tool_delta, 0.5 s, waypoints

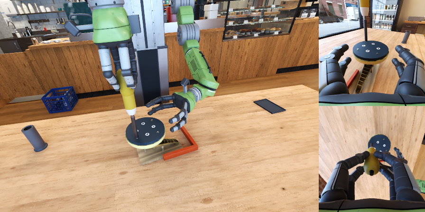R -90 136 328, 2 100 1, -2 -1 100, 8, tips 19 -12 144, 18 12 144, -18 11 144, -18 -12 144. L -17 303 417, -78 11 -61, -62 0 79, 110, tips 19 63 147, 18 -63 147, -18 -62 147, -18 62 147. Base. Camera 437, -4 53 85, 100 7 0

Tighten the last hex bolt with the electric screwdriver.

R500501506500500500492t498513493i508480490m508481490r508521489 L500500500500500500499t500500500i500499500m500500500r500500500 B500500500
